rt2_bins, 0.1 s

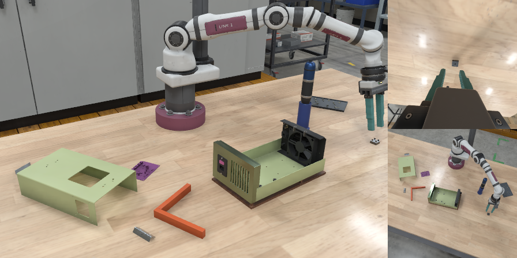R 439 430 63, 26 2 -96, -9 100 -1, 35. Camera 1120 -579 583, -78 44 -44, 49 87 0

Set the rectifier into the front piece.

0 128 128 123 128 128 128 144
